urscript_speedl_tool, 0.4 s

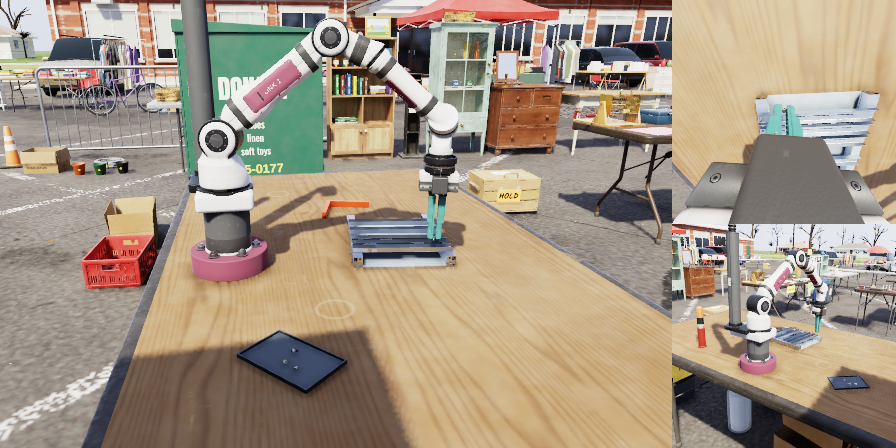R 216 374 1045, -2 100 -1, -99 -2 10, 6. Camera 455, 0 32 95, 100 0 0

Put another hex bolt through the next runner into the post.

speedl(in_tool([-0.140, -0.071, 0.039, 0.01, 0.00, -0.26]), a=5)
rq_move(255)
